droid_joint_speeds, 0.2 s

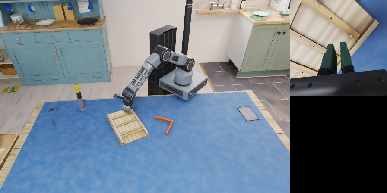R joints 94 51 77 -20 56 71, -32 -540 93, -30 5 -95, -44 88 19, 11. Torso joints 475. Base. Camera 861 -1249 1085, -56 56 -61, 72 69 -3

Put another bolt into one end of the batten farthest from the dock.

[-0.32, -0.34, 0.55, -0.09, 0.24, -0.49, 0.64, 0.000, 0.000, 0.000, 0.00]
